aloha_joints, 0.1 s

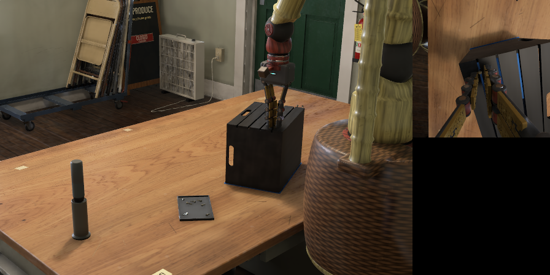R joints 10 -5 47 110 0 28 68, 419 -68 220, -1 0 -100, 98 21 -1, 11. Torso joints 311. Base. Camera -644 1264 778, 67 -66 -34, -70 -72 1
[0.175, -0.087, 0.822, 1.916, 0.000, 0.493, 1.190, 0.08, 0.311, 0.000, 0.000, 0.000]

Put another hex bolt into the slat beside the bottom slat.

[0.176, -0.091, 0.824, 1.921, 0.000, 0.488, 1.189, 0.08, 0.311, 0.000, 0.000, 0.000]
